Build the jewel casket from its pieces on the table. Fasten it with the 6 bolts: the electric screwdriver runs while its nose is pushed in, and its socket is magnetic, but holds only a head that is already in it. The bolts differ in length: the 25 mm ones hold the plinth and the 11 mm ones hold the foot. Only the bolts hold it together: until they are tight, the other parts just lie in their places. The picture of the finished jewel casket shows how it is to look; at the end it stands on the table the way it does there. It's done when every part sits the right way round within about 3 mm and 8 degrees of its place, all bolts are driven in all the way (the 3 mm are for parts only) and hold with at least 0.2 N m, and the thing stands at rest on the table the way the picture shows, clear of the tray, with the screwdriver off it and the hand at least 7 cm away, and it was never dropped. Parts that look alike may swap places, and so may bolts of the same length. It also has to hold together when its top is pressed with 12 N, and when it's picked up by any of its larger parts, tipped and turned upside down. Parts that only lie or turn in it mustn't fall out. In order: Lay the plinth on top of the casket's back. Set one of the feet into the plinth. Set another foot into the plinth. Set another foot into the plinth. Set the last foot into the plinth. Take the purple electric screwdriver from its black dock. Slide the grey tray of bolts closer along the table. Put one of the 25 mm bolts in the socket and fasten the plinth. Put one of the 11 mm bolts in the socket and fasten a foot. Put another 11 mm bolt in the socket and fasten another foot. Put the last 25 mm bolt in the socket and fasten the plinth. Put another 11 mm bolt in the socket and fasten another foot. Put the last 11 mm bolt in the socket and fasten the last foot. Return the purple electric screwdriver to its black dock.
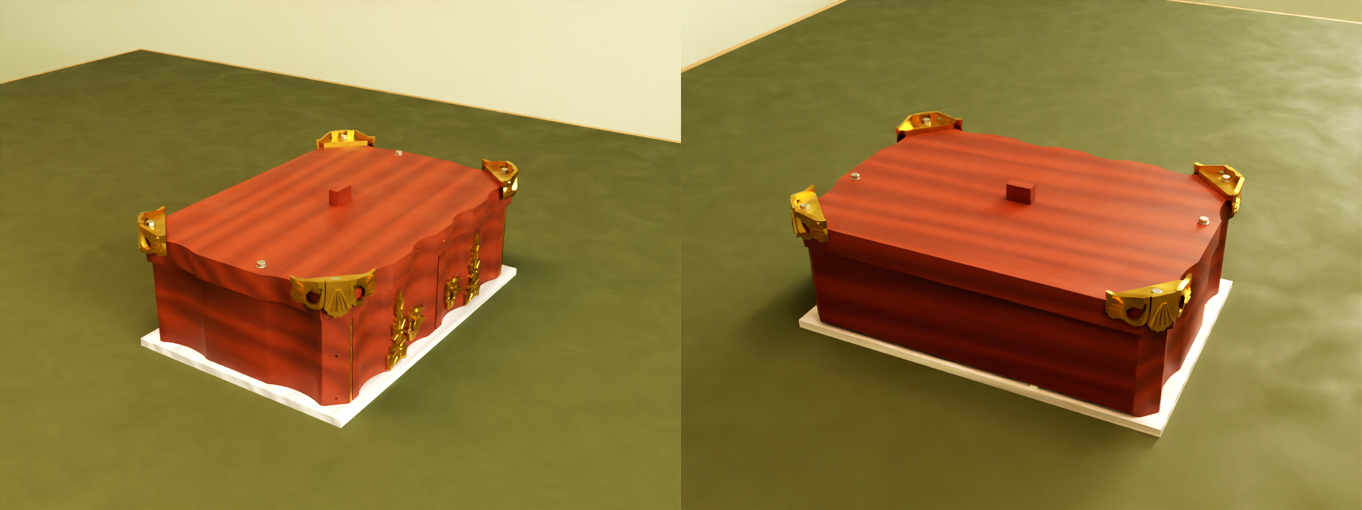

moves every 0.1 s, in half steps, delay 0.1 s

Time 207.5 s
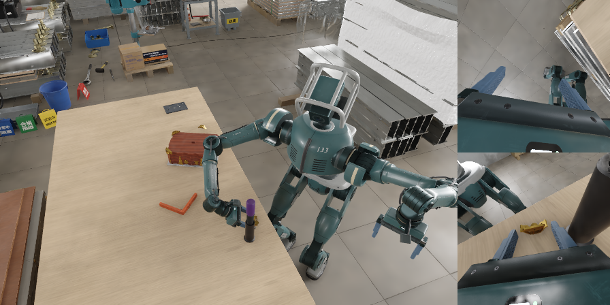C540 R523793480584553497496500400068e476743554 L625725401500600500425500566110e682704438

hold
R500500500500500500460
R500500500500500500460
R500500500500500500460
R500500500500500500460
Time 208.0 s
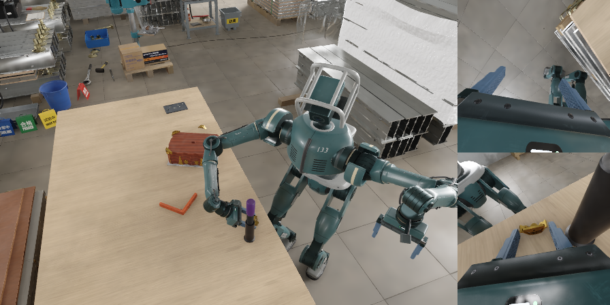C540 R523793480584554497496500400055e477743554 L625725401500600500425500566110e682704438

R500500500500500500490
R500500500500500500490
R500500500500500500490
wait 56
R500496500
R499480502
R496460502500502500500
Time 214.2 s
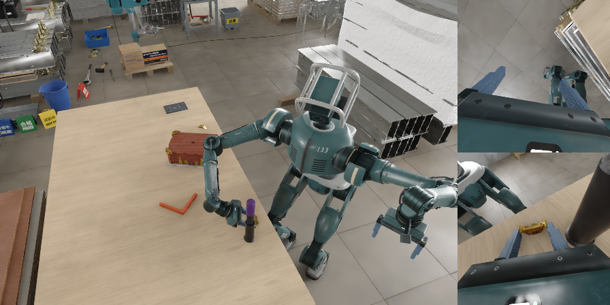C540 R523792480584554497496501400052e477743554 L625725401500600500425500566110e682704438

R486440513512514495500
R474430526525530489500
R461432540537540484500
R455442548541544480500
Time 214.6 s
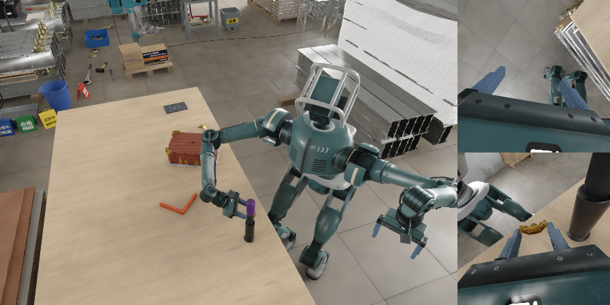C540 R519780483586550490482513403052e474738560 L625725401500600500425500566110e682704438

R453454551544546479500e494470584
R454462552546548480500
R457466556546546480500
R458470559547544478500
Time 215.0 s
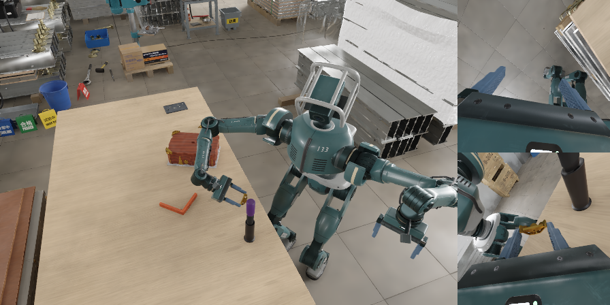C540 R509770495587543475455547424052e473732578 L625725401500600500425500566110e682704438

R457472560545544477500
R457476563547544478500
R460478567548542477500
R462482566548542477500
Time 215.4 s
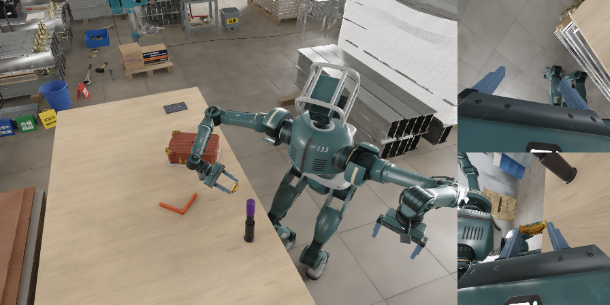C540 R500764508583539461446575462052e477729597 L625725402500600500425500566110e682704438

R462484568547542478500
R464486572547542478500
R466488573548544477500
R467490571548544477500
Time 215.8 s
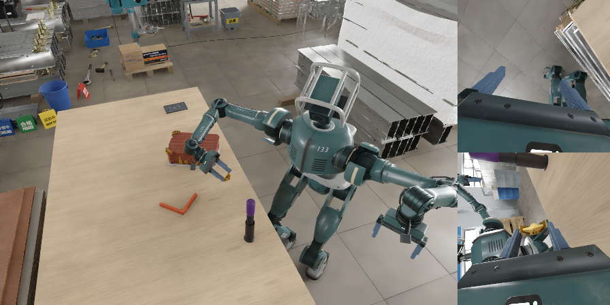C540 R492761523576541449456589507052e485728614 L625725401500600500425500566110e682704438

R468492572546542476500
R470494573546542476500
R476496571548544477500
R478498568548544477500e549504544
